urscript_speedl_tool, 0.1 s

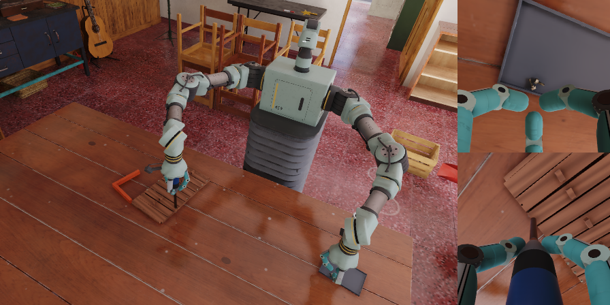R -139 863 806, -1 100 0, 20 0 98, 21, tips 0 -18 146, 17 9 146, -17 8 146. L 441 961 543, 0 100 -1, 96 0 26, 14, tips 0 15 133, 13 -7 133, -13 -7 132. Base. Camera 997, 5 64 77, 100 -8 0

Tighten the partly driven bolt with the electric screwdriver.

speedl(in_tool([0.001, -0.004, 0.007, 0.00, 0.00, 0.00]), a=5) # right
rq_move(244) # right
set_thumb([0.000, 0.001, -0.010]) # right
set_index([0.000, 0.000, 0.000]) # right
set_middle([0.000, 0.000, 0.000]) # right
speedl(in_tool([0.000, 0.000, 0.000, 0.00, 0.00, 0.00]), a=5) # left
rq_move(230) # left
set_thumb([0.000, 0.000, 0.000]) # left
set_index([0.000, 0.000, 0.000]) # left
set_middle([0.000, 0.000, 0.000]) # left
set_base([0.000, 0.000, 0.00])
